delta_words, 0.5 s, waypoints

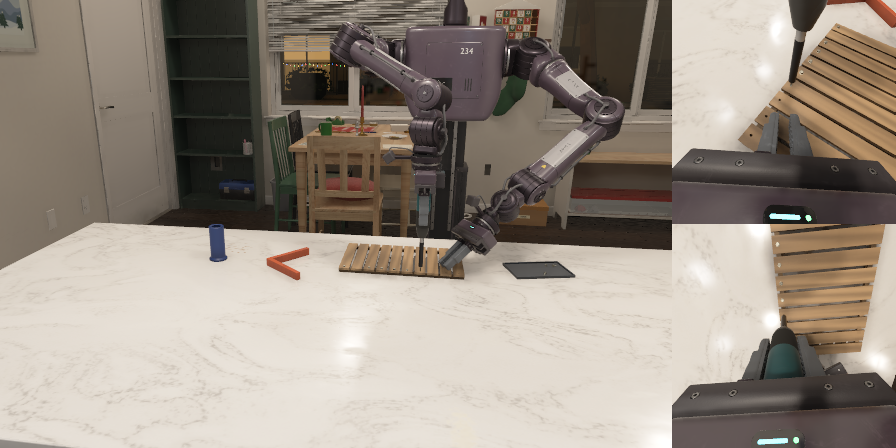R 209 362 1206, 1 100 0, 16 0 99, 33. L 276 485 1224, -73 63 -27, -35 0 94, 12. Base. Camera 1273, 0 30 95, 100 0 0

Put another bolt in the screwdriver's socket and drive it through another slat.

R left 2 tipaway 0 close 33 L right 1 down 5 tipaway 0 open 1 B500500500
